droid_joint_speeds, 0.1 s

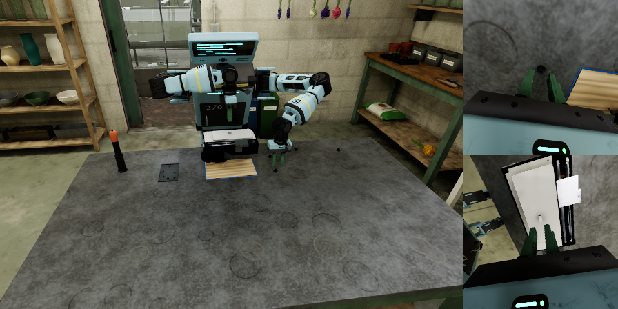R joints 137 12 -81 101 -72 99 -1, 408 13 1045, 1 0 -100, 100 4 1, 16. L joints 139 47 -127 111 -86 63 59, 480 249 821, 2 -2 -100, 0 -100 2, 28. Torso joints 364. Base. Camera 1584 -87 1593, -84 8 -54, 9 100 0

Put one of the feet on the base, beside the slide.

[0.02, 0.01, 0.01, 0.01, 0.01, 0.01, 0.00, 0.85, -0.03, -0.07, 0.02, 0.07, -0.11, 0.07, 0.25, 0.75, -0.008, 0.000, 0.000, 0.00]
